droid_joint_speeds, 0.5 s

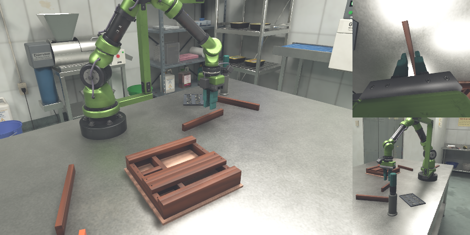R joints -46 29 19 105 -27 56 144, 200 362 67, 0 0 -100, 100 4 0, 22. Camera 847 -312 432, -72 56 -41, 62 78 -2

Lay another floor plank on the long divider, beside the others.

[-0.02, 0.06, -0.02, 0.03, 0.00, -0.10, 0.05, 0.77]
